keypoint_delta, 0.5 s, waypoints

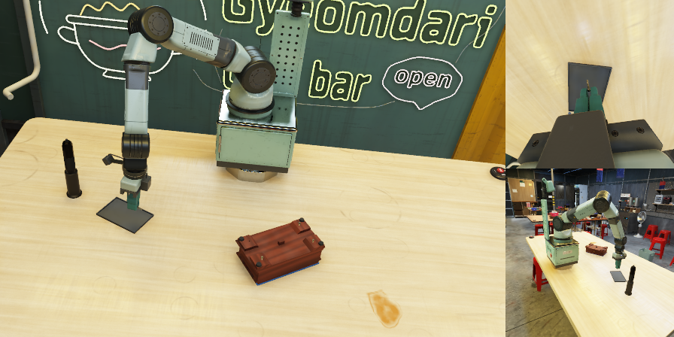R -260 1089 1189, -8 100 2, -19 0 -98, 6. Camera 1917, 6 61 79, 100 -9 0

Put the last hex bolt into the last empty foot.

R599488442462480555443480578
